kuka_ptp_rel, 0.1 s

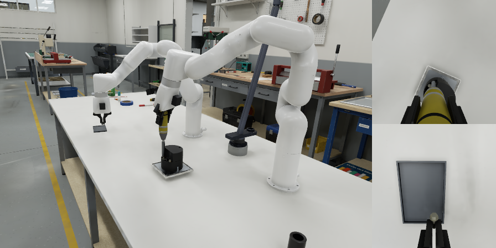R joints -47 28 13 107 -9 45 -109, 511 -653 827, 0 0 -100, -98 19 0, 4. L joints 41 -2 0 122 10 47 149, 426 -21 998, 9 -24 -97, -92 -40 1, 37. Camera 908 894 1305, -52 -80 -30, -84 54 3

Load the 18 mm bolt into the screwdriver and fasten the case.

R: GRIP(0.0)
L: GRIP(0.4)
